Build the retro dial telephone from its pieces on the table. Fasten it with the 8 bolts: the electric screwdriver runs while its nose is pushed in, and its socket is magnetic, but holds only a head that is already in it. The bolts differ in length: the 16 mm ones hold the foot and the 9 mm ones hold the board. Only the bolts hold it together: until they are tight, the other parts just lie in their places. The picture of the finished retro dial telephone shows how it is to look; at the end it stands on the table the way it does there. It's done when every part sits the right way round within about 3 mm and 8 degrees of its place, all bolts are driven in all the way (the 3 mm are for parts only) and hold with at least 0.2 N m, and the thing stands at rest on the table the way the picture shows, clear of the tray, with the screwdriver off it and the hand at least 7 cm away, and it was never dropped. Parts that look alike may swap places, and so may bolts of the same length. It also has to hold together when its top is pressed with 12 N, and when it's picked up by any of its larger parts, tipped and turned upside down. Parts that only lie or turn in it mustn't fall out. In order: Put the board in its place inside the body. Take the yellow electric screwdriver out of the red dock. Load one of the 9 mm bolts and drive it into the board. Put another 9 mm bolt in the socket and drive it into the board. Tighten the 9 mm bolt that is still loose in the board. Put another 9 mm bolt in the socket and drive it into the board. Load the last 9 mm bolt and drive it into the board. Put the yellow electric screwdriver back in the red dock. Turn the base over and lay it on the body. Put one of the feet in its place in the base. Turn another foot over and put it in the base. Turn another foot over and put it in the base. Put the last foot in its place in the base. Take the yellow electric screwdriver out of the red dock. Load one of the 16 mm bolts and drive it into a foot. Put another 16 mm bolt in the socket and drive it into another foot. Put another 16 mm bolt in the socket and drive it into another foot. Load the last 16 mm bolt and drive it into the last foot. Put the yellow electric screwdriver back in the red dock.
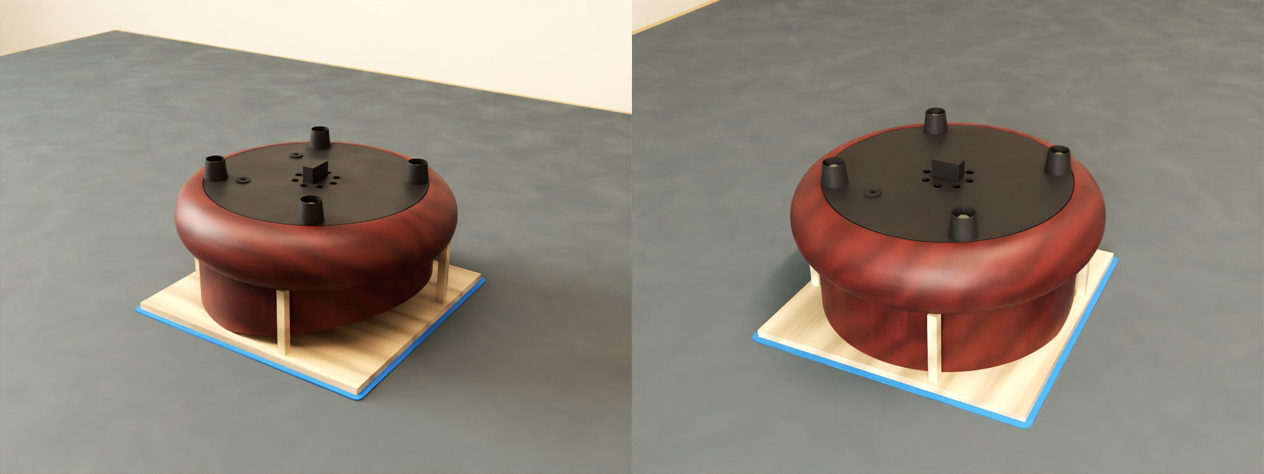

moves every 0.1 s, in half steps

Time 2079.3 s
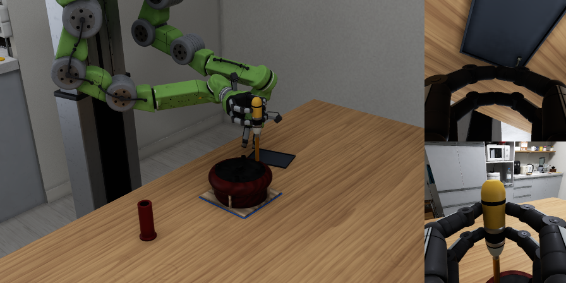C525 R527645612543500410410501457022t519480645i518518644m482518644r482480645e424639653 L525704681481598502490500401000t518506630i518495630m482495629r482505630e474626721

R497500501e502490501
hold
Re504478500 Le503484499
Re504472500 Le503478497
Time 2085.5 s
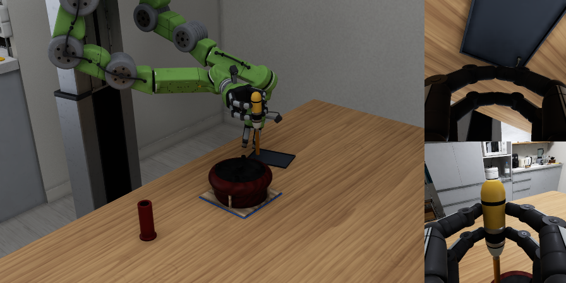C525 R526639610541507409409508460022t518480645i518518644m482518644r482480645e426622653 L525704680481598502490500401000t518506630i518495630m482495629r482505630e477614719

R489466486529510489500
R486478487530512487500i499464480m499463479
R485494489530512487500i499464480m499463479r499540476
R484508491532512488500i499464480m499463479r499540476
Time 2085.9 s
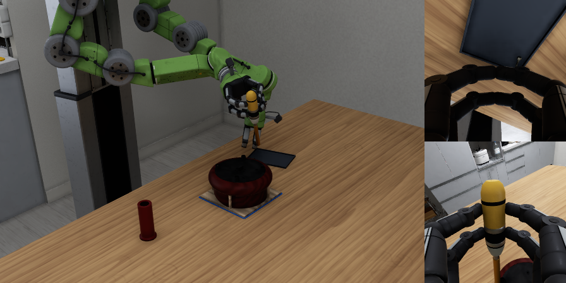C525 R523637607535525410408525471022t518480645i518518644m482518644r482480645e425618652 L525704680481598502490500401000t518506630i518495630m482495629r482505630e478614719

R486514492532514488500i499464480m499463479r499540476
R485518493530516487500i499464480m499463479r499540476
R482520496530516487500i499464480m499463479r499540476
R478522501530516487500i499464480m499463479r499540476
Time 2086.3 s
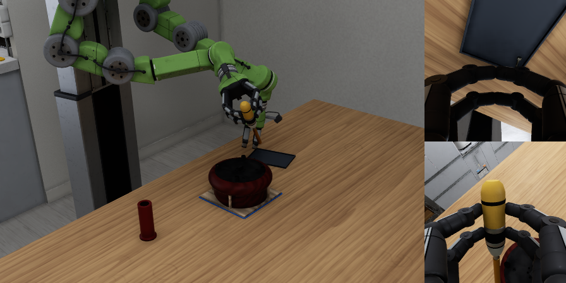C525 R520642606528542414408539489022t518480645i518518644m482518644r482480645e426617651 L525704680481598502490500401000t518506630i518495630m482495629r482505630e477614719

R473526506529516489500i499464480m499463479r499540476
R469530510529516489500i499464480m499463479r499540476
R467536516531518490500t501527487i499464480m499463479r499540476
R466540518531520490500i499464480m499463479r499540476
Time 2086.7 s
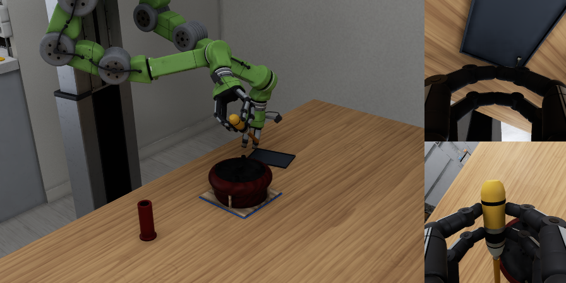C525 R513651609522559422412547511022t519480645i518518644m482518644r482480645e423617651 L525704680481598502490500401000t518506630i518495630m482495629r482505630e477614719

R467538520528520491500i499464480m499463479r499540476
R468536523528520491500i499464480m499463479r499540476
R466532527528520491500i499464480m499463479r499540476
R465530530527520493500i499464480m499463479r499540476
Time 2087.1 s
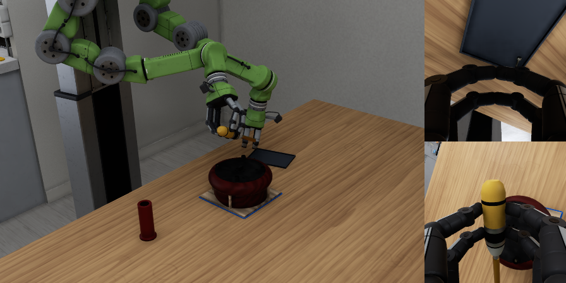C525 R506659615516573434419548534022t519480645i518518644m482518644r482480645e420616650 L525704680481598502490500401000t518506630i518495630m482495629r482505630e478614719

R466528533527522493500i499464480m499463479r499540476e487506499
R467526534529522493500i499464480m499463479r499540476
R467526534529522493500i499464480m499463479r499540476
R465528535527524494500i499464480m499463479r499540476e484508497
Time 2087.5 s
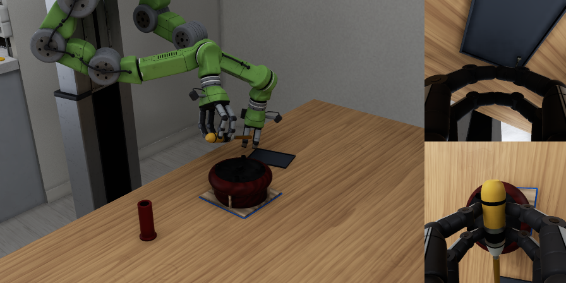C525 R499666622511585448429543556022t519480645i518518644m482518644r482480645e416616650 L525704680481598502490500401000t518506630i518495630m482495629r482505630e477615719

R461530539527524494500i499464480m499463479 Le503496499
R456532544528524495500i499464480m499463479e475504498
R455534548528524497500i499464480m499463479
R452542549527524499500i499464480m499463479
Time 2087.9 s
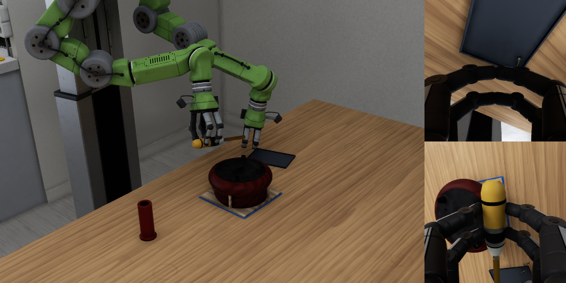C525 R490675633506593465443532576022t519480645i518518644m482518644r482480645e410618649 L525704680481598502490500401000t518506630i518495630m482495629r482505630e477615719

R454542549528524497500i499464480m499463479
R452548549528524497500e464516497
R451552546524522500500 Le501496498
R453558542524522500500 L496492498
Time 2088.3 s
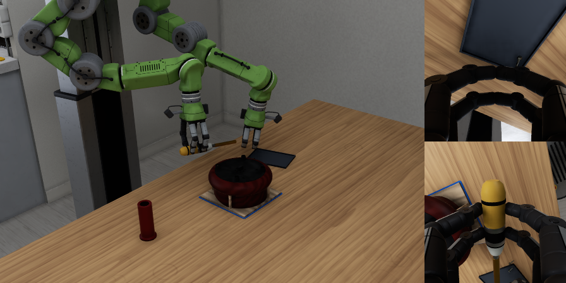C525 R480686644503598482458517589022t519480645i518518644m482518644r482480645e402620649 L525704680481598502490500401000t518506630i518495630m482495629r482505630e477615719

R458566540524520500500 L495476496
R462572536520518500500 L490474489
R467566529515516500500 L482488477e490502498
R474554519513512501500 L477508472
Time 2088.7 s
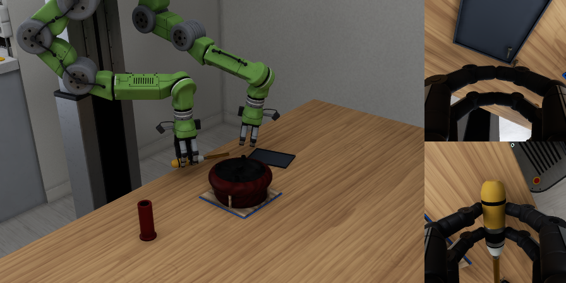C525 R472701651501600496470504595022t519480645i518518644m482518644r482480645e397623648 L522701677481598502490500401000t518506630i518495630m482495629r482505630e476613719

R482538512508508501500 L483526479500500500500
R490520509504504500500 L492530488
L495520496498500499500
hold
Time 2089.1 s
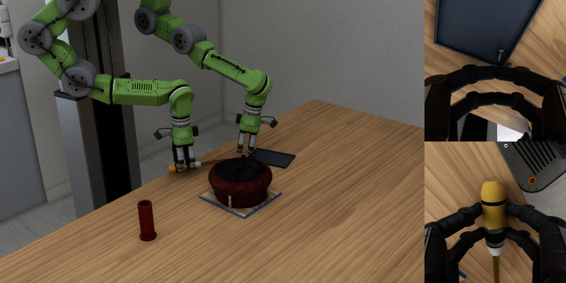C525 R470706652500600499473501596022t519480645i518518644m482518644r482480645e395624648 L521706674481598502490500401000t518506630i518495630m482495629r482505630e476616717

R497498501501500498500t499527487
R497498501
hold
hold
hold
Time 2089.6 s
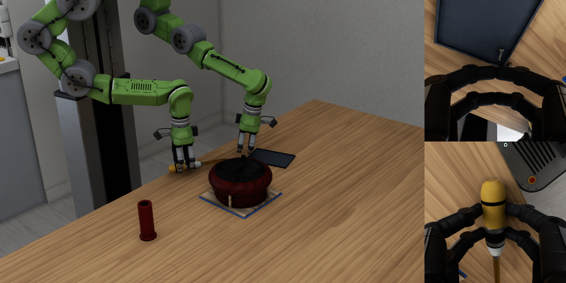C525 R470706652500600499473501596022t518480645i518518644m482518644r482480645e395624648 L521706674481598502490500401000t518506630i518495630m482495629r482505630e476616717

hold
hold
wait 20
Ri499464480m499463479
Ri499464480m499463479 L499500502
